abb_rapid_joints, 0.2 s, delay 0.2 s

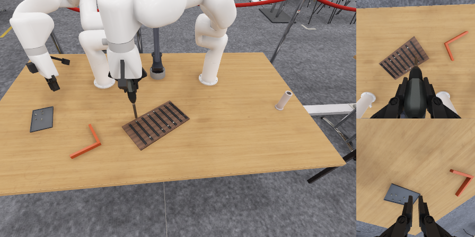R joints 8 -64 -50 163 -41 64 -143, 280 -491 927, 20 5 -98, 68 72 17, 11. L joints 26 31 33 65 -17 89 54, 472 -110 1073, -1 1 -100, -3 -100 -1, 30. Camera 1005 -18 1514, -63 11 -77, 11 99 6
T_ROB_R: MoveAbsJ [7.6,-64.2,-50.0,163.0,-41.1,64.4,-143.3], vmax, fine, tool0;
T_ROB_R: g_MoveTo 11.0;
T_ROB_L: MoveAbsJ [25.8,31.3,33.5,64.6,-16.8,89.3,54.2], vmax, fine, tool0;
T_ROB_L: g_MoveTo 29.6;

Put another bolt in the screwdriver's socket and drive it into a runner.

T_ROB_R: MoveAbsJ [21.9,-43.8,-71.2,156.8,-56.9,41.6,-147.9], vmax, fine, tool0;
T_ROB_L: MoveAbsJ [25.9,31.4,33.5,64.3,-16.8,89.5,54.2], vmax, fine, tool0;
T_ROB_L: g_MoveTo 0.0;
